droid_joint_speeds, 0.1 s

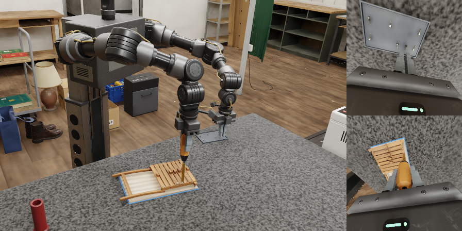R joints 108 20 -125 80 -66 21 -82, 606 -240 204, -1 -3 -100, 78 -63 1, 31. L joints 78 21 -100 69 -73 -5 102, 585 217 35, 0 0 -100, 59 81 0, 5. Torso joints 750. Base. Camera 1051 -1158 829, -43 79 -44, 86 50 5

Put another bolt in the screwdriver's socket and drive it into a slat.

[0.00, 0.00, 0.00, -0.01, 0.00, 0.00, 0.00, 1.00, -0.08, 0.01, -0.02, -0.03, 0.07, -0.04, -0.04, 0.93, 0.000, 0.000, 0.000, 0.00]
